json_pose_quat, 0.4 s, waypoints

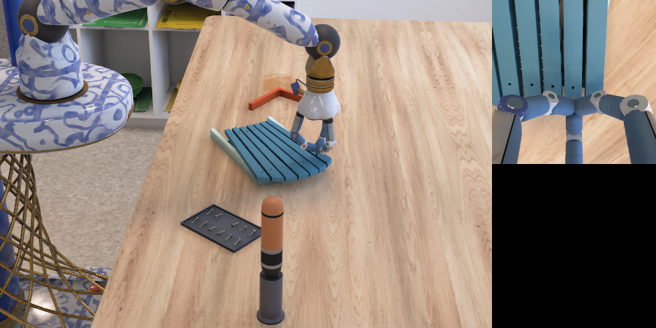R 660 -64 61, -1 0 -100, 100 9 -1, 0, tips 0 -7 133, 7 4 133, -7 4 133. Base. Camera 634 -1666 903, -7 87 -48, 100 8 0
{"arm": {"position": [0.660, -0.064, 0.061], "rotation": [0.001, -0.676, -0.737, 0.003], "gripper": 0.000, "thumb": [0.000, -0.007, 0.133], "index": [0.007, 0.004, 0.133], "middle": [-0.007, 0.004, 0.133]}, "base": [0.000, 0.000, 0.000]}

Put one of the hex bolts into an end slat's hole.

{"arm": {"position": [0.657, -0.063, 0.060], "thumb": [0.000, 0.000, 0.128], "index": [-0.001, -0.001, 0.127], "middle": [0.002, 0.000, 0.126]}}
